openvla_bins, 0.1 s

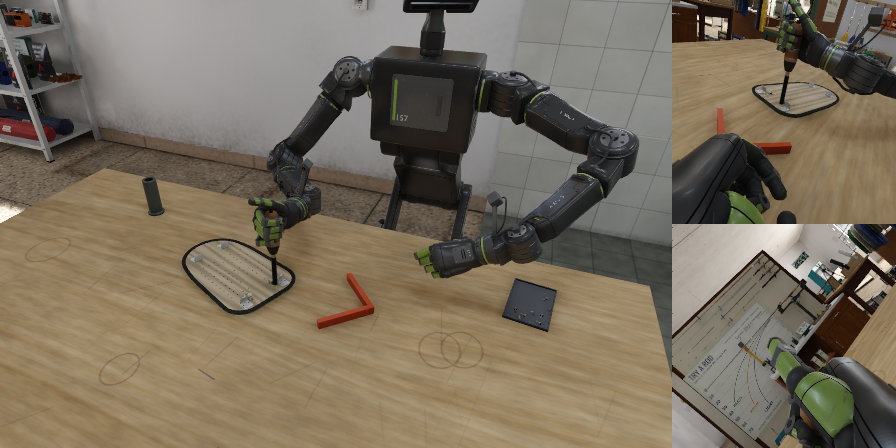R -123 18 953, 23 46 -86, -96 0 -26, 0, tips 66 95 80, 21 34 69, 5 30 61, -11 28 62, -29 44 74. L 212 73 1087, -34 17 93, 92 -15 37, 3, tips 18 -34 106, 18 -60 108, 6 -43 74, -10 -40 66, -21 -39 60. Base. Camera 728, 0 -84 -54

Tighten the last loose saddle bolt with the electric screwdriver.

128 128 128 128 128 128 0 128 128 128 128 128 128 128 128 128 128 128 128 128 128 128 128 128 128 128 128 128 7 128 128 128 128 128 128 128 128 128 128 128 128 128 128 128 128 128 128
